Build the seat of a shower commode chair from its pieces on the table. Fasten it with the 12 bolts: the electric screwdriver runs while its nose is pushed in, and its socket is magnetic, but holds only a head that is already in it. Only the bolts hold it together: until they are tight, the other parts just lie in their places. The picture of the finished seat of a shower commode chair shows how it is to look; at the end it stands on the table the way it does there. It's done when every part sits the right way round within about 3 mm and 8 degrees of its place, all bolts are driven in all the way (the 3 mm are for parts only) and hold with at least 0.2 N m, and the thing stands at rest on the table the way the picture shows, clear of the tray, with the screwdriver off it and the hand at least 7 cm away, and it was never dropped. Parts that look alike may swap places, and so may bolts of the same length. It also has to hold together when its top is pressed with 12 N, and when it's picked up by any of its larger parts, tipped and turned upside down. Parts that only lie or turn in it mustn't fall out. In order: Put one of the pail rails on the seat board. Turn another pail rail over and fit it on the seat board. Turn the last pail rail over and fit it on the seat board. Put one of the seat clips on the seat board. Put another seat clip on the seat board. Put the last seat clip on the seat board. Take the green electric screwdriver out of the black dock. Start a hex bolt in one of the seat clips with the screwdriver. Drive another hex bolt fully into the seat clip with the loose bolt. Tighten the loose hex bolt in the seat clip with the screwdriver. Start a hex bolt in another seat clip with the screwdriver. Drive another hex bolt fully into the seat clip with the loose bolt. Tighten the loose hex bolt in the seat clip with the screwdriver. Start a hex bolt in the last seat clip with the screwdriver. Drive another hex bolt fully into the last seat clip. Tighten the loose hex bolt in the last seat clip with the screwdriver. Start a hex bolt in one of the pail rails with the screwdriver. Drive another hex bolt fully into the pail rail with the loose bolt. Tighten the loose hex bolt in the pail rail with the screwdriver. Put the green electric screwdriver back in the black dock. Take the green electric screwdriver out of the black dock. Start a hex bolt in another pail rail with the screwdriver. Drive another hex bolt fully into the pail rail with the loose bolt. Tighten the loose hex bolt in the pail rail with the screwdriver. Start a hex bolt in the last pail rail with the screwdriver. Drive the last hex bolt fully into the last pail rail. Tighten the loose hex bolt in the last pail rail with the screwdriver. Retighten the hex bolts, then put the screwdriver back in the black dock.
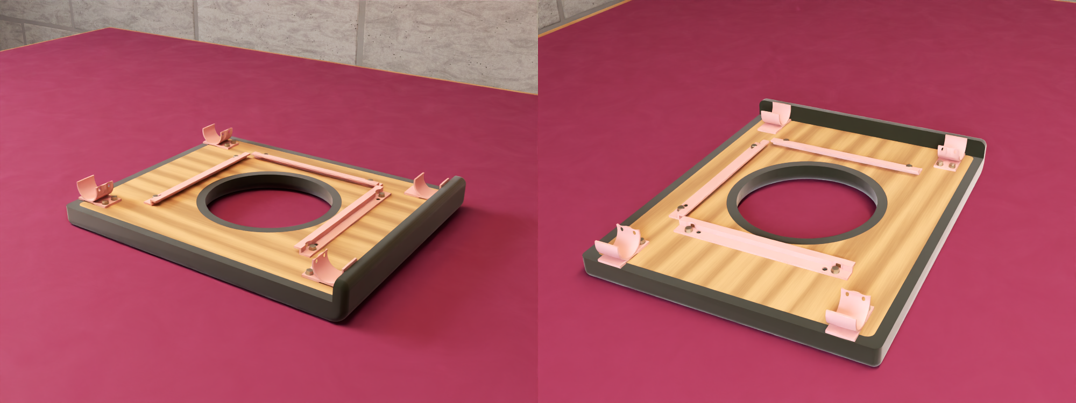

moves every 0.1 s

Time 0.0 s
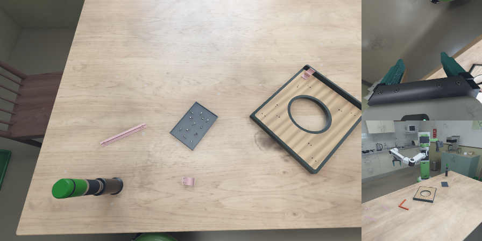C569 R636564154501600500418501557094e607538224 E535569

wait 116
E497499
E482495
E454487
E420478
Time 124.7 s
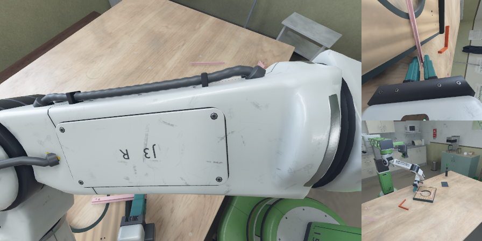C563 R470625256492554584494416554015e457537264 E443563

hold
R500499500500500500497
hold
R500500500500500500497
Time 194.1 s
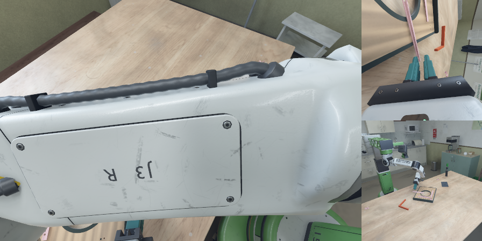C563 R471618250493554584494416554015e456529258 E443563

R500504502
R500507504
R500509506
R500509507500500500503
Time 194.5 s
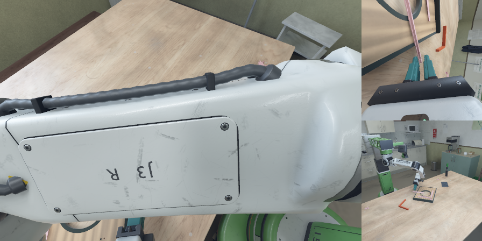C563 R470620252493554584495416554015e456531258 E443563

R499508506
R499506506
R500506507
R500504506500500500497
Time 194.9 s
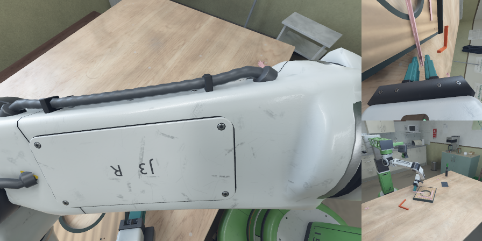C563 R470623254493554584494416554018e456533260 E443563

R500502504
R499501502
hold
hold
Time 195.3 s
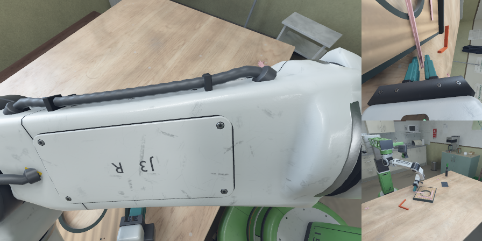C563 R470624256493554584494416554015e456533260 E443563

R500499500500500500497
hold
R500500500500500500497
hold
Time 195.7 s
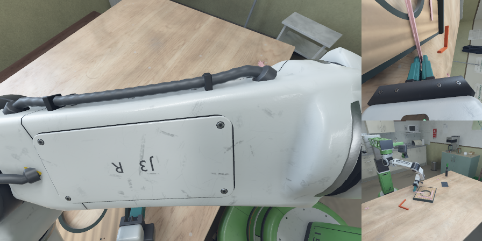C563 R470624256493554584494416554008e456533260 E443563

R501500500500500500497
hold
hold
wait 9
R500498500
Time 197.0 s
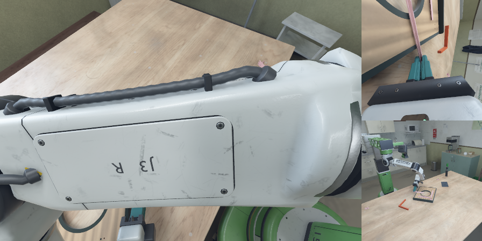C563 R470624256493554584494416554006e456533260 E443563

R500496500
R500493500497500500500
R501491500494500500500
R501492499487500499500
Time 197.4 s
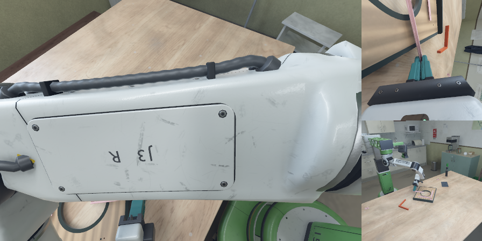C563 R470622256493558581494418557006e456530263 E443563

R500495499480500497500
R500498500473500497500
R501499499468500497500
R500499499466500496507
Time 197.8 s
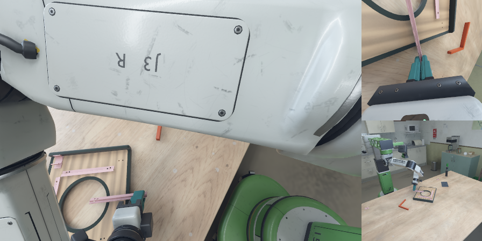C563 R470621255495583555492445583006e459520285 E443563

R500500499465500496500
R500500499465500496500
R501500498465500496500
R500500498465500496500e557510572
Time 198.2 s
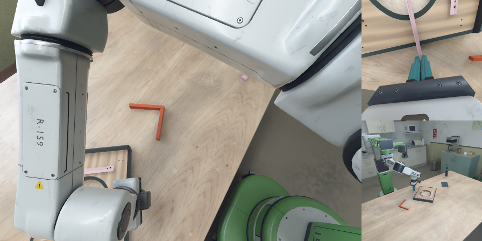C563 R470621255501600508490492599006e476517318 E443563

R500500499465500496500
R500501499465500496500
R500502499464501497500
R499500499464501497500e579569535
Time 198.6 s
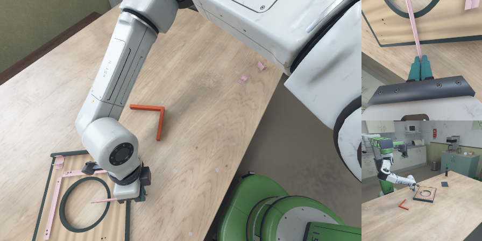C563 R472626255507591459489542590006e503535343 E443563

R499500499465501497500
R499500498468500497500
R500500498472500498500
R500502498480500498500
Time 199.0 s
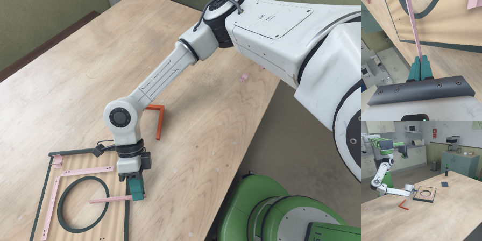C563 R470620254508562422494578562006e530558345 E443563

R500504499489500499500
R500505499496500499500
R501506500
R500504500
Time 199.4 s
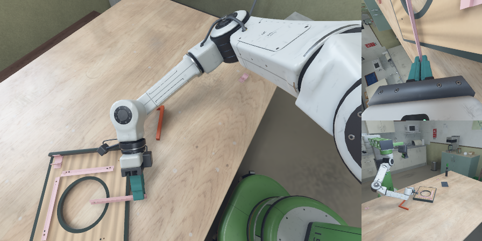C563 R470622254509554416495584554006e533564342 E443563

R500503500500500500514
R500502500500500500513
hold
hold
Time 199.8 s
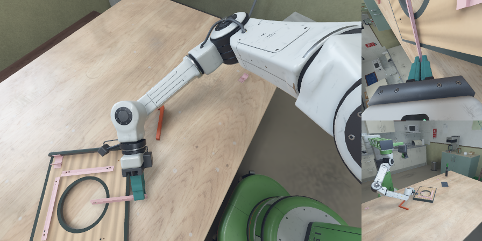C563 R470623254509554416495584554009e533565342 E443563

hold
hold
R500499500
R500498502
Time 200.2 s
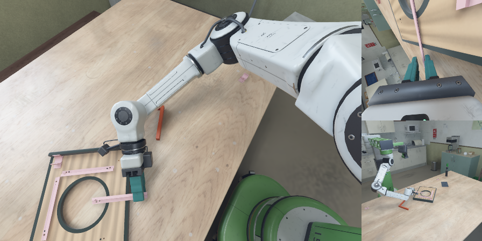C563 R470623254509554416495584554019e533565342 E443563

R500497504
R499495507
R498493510
R499494510
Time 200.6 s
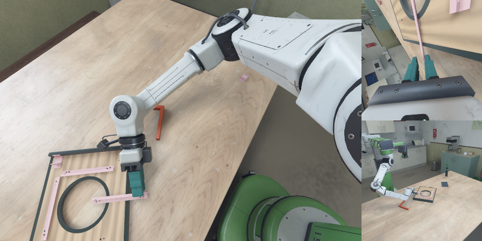C563 R469621257509554416495584554019e534563343 E443563

R500496507
R500497504
hold
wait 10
R500500500500500500526
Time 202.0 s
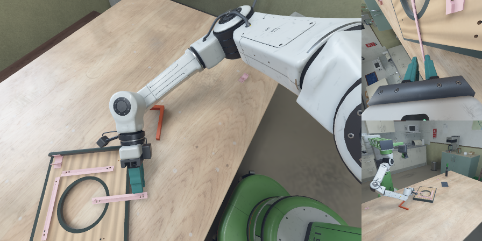C563 R470620259509554416495584554019e534562343 E443563

R500494500
R499487500501500500500
R495483499506500501500
R491485496512500501500
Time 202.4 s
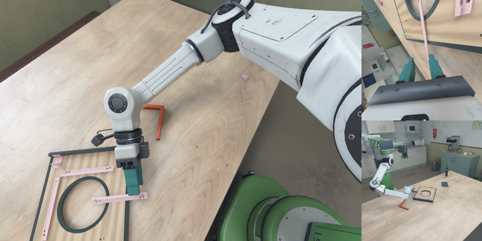C563 R468615258508559420494581559041e533558345 E443563

R485490495522500502500
R480496494530500503500
R477500494535500504500e421424482
R475501494537500504500
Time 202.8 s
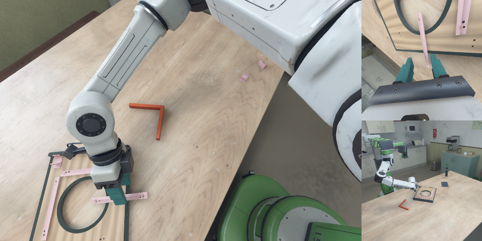C563 R460614256506588453492547588045e508532344 E443563

R475499494535500504500
R477498494533500504500
R482498496526500503500
R487498497518500502500
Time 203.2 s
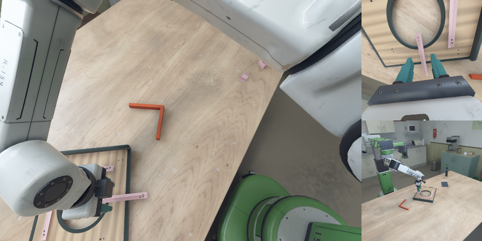C563 R451613254502600494490506599045e479508321 E443563

R494499499510501501500
R498499499
hold
hold
hold
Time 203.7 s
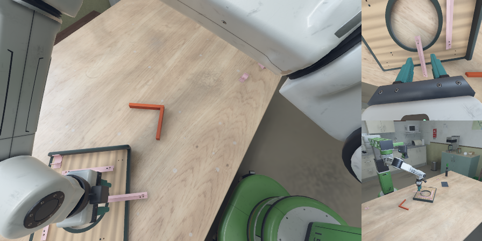C563 R450613254501600500491500600045e475505315 E443563

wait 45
R501500500500500500497
R503503501
R507507501
R511513502
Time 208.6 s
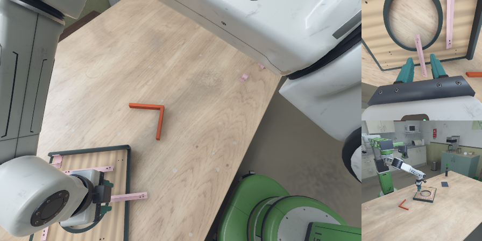C563 R451614254501600500491500600042e475506315 E443563

R512516502500500500497
R510515502
R508513501500500500497
R504509500
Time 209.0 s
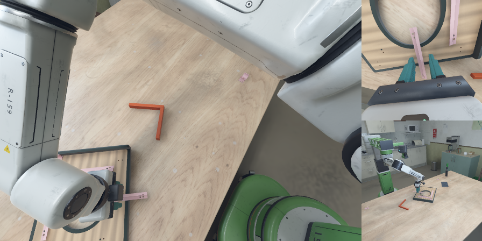C563 R455621255501600500491500600036e474510315 E443563

R502507499500500500497
R501505499
R500503500500500500497
hold
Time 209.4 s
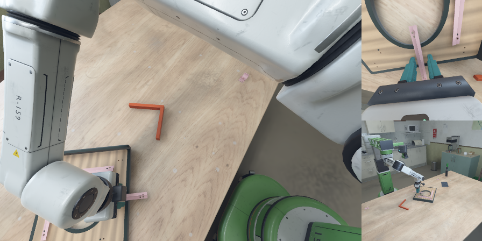C563 R456623254501600500491500600030e474512315 E443563

R500500500500500500497
hold
R500500500500500500497
hold
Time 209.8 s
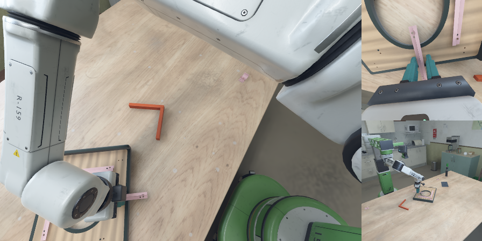C563 R456623254501600500491500600024e474512315 E443563

R500500500500500500497
hold
R500499500500500500497
hold
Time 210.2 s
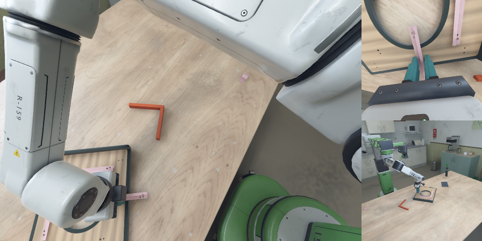C563 R456623254501600500491500600018e474512315 E443563

R500499500500500500497
hold
R500500500500500500497
hold
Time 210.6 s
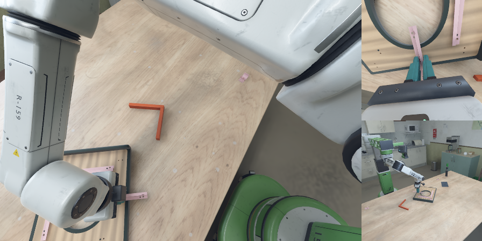C563 R456623254501600500491500600012e474512315 E443563

R500500500500500500497
hold
R500500500500500500497
hold
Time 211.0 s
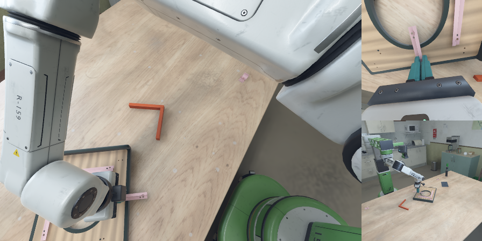C563 R456623254501600500491500600006e474512315 E443563

hold
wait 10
R500497500
R500492500
R500485500
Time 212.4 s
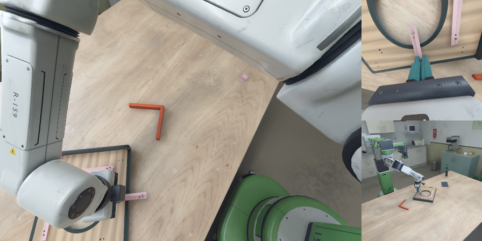C563 R456621255501600500491500600006e474511315 E443563

R501477500
R498473497
R494474493
R485481484
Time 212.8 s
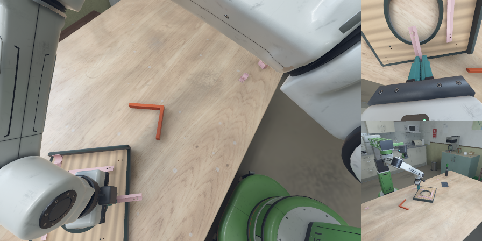C563 R454611252501600500491500600006e476504315 E443563

R474489473
R466495464500500501500
R463499459
R465502462
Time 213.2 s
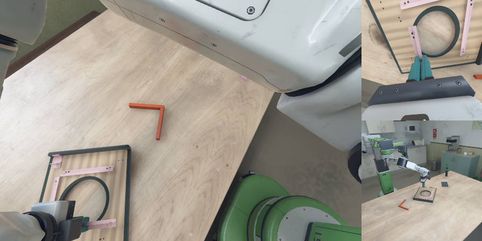C563 R439609237501600500491500600006e468507304 E443563

R471505470499500500500
R481511481
R492517491
R498515497
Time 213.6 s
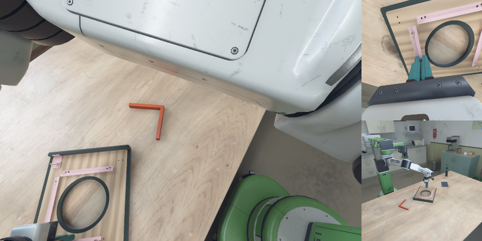C563 R433614230501600499490501600006e463514295 E443563

hold
hold
hold
R500500500
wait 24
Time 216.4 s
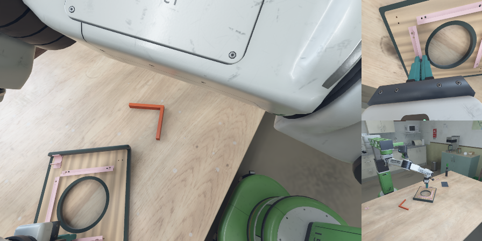C563 R432615230501600499491501600006e463515295 E443563

R500503500
R501507500
R501512499
R500514499
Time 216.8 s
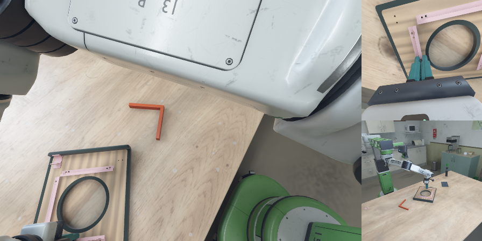C563 R433619230501600499491501600006e462517294 E443563

R500513500
R500510500
R500507500
R500505501
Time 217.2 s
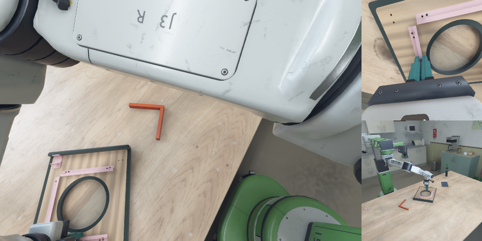C563 R433623230501600499491501600006e462520293 E443563

hold
hold
hold
hold
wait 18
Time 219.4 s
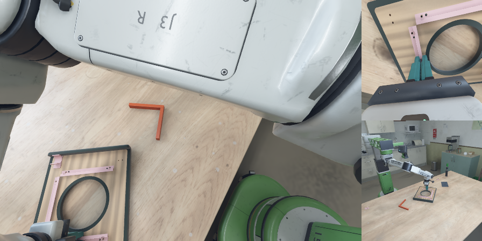C563 R432623230501600499491501600006e462520294 E443563

hold
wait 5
R499500500
R499500501500499500500
hold
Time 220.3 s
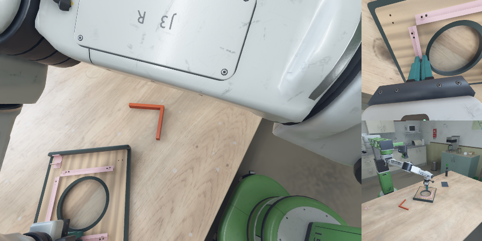C563 R432623230500600499490501599006e462520294 E443563

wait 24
R500500500
hold
hold
hold
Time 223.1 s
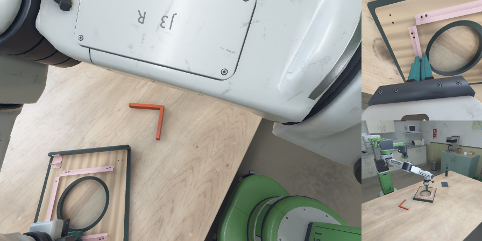C563 R432623230501600499490501599006e462520294 E443563

hold
R500499500500501500500
hold
hold
R500500500
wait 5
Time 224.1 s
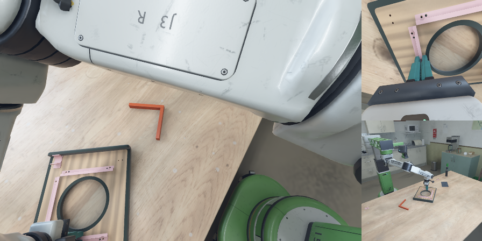C563 R432623230501600499490501600006e462520294 E443563

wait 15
R500499500501500500507
hold
hold
R500500500
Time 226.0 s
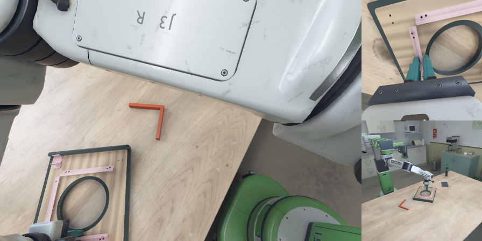C563 R432623230501600500490500600013e462520293 E443563

hold
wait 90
R500497500
R501494500
R501486500
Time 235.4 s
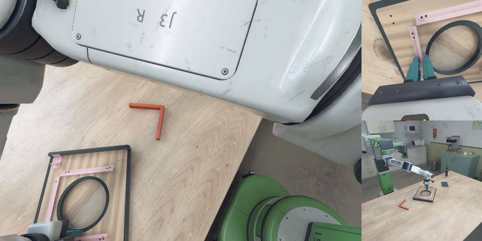C563 R432622230501600500490500600013e462519293 E443563

R500478500
R500471501500500500532
R500467501
R502468507500499500500
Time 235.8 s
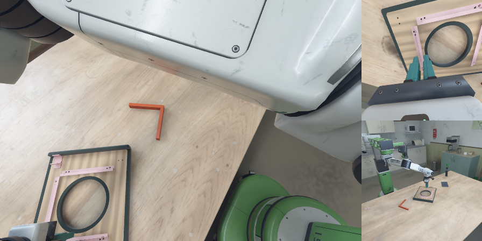C563 R432611231500600499490501600013e463512296 E443563

R505472518500498500500
R508479532500497500500
R511488545500496500500
R514495553500495499500e527488542
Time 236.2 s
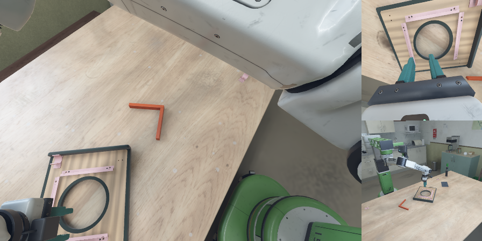C563 R435602243500600500486500599042e470504307 E443563

R516498556500494499500
R517499555500494500500
R517500555500494500500
R516499555500494500500
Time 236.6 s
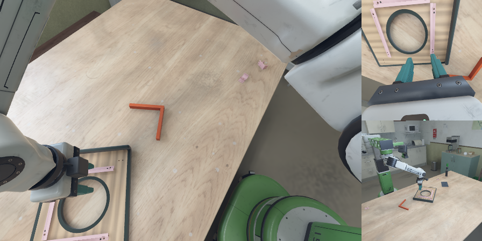C563 R443602267500600499478501597045e484501324 E443563

R516500555500495500500
R518500556500495499500
R520500558500494499500
R524500559500494500500
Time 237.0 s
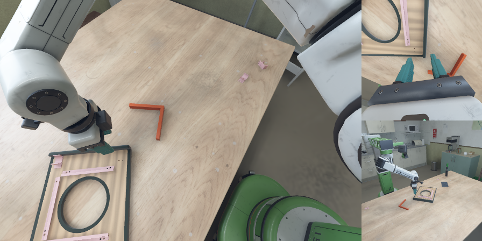C563 R450602291501600499469501595045e502500338 E443563

R529500557501494500500
R534499553501494500500
R537499547500494500500e557504521
R540500543500494500500
